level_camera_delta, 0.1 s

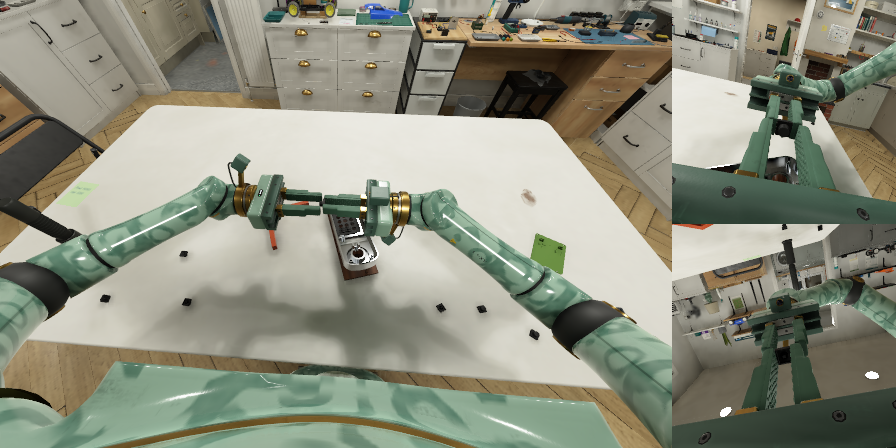R -13 352 290, -100 0 8, -8 0 -100, 15. L -42 351 292, 100 0 -7, -7 0 -100, 24. Base. Camera 1311, 0 82 57, 100 0 0

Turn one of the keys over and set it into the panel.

R500500500500500500495 L497500500500500500500 B500500500
